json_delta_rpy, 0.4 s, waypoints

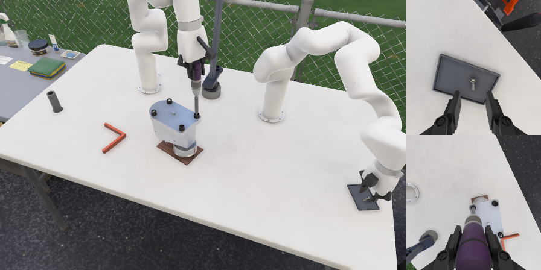R 395 71 406, 9 15 -98, 87 -50 0, 37. L 434 758 58, 0 -1 -100, 73 69 -1, 40. Camera 1255 409 1010, -66 -24 -71, -34 94 0

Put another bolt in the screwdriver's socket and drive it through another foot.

{"right": {"position": {"x": 0.0, "y": 0.2, "z": 3.5}, "rotation": {"roll": 0.0, "pitch": -0.1, "yaw": 0.0}, "grip": 0.00}, "left": {"position": {"x": 0.0, "y": 0.0, "z": 0.1}}}
